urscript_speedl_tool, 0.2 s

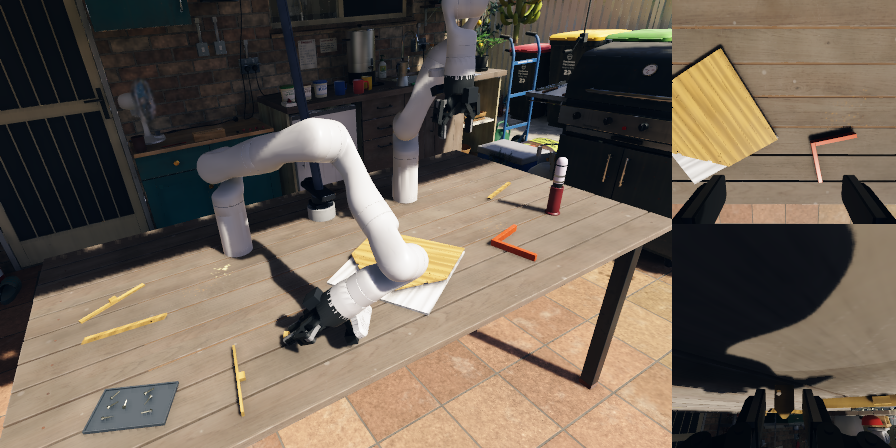R -133 616 676, -75 64 15, -19 0 -98, 30. L 306 300 1084, 0 100 0, 88 0 48, 85. Camera 641, -3 46 89, 100 7 0

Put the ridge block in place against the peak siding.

speedl(in_tool([0.001, -0.001, -0.001, 0.00, 0.00, 0.00]), a=5) # right
rq_move(255) # right
speedl(in_tool([0.000, 0.000, 0.000, 0.00, 0.00, 0.00]), a=5) # left
rq_move(0) # left
